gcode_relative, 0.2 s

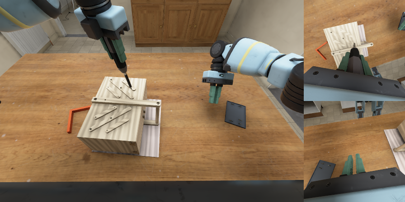R 520 -270 143, -69 11 -72, 2 99 13, 10. L 514 99 364, 10 -12 -99, -51 -86 5, 29. Base. Camera 178 0 572, 62 0 -78, -1 -100 0

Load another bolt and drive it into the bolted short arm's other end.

T1 G91 G1 X6.9 Y-21.9 Z-8.5 A1.7 B-4.4 C6.3 S10.3
T2 G91 G1 X24.0 Y34.9 Z3.9 A2.6 B2.3 C0.4 S0.2
